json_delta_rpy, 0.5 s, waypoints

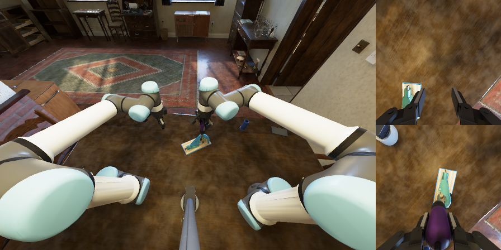R 376 -56 267, 0 -1 -100, 77 64 -1, 35. L 407 213 220, 1 -1 -100, 83 56 1, 50. Camera -85 5 857, 61 4 -79, 6 -100 0

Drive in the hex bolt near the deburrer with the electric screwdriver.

{"right": {"position": {"x": -8.9, "y": 15.6, "z": -19.2}, "rotation": {"roll": 0.5, "pitch": 0.1, "yaw": 0.0}, "grip": 0.01}, "left": {"position": {"x": 0.7, "y": 2.7, "z": 1.4}}}
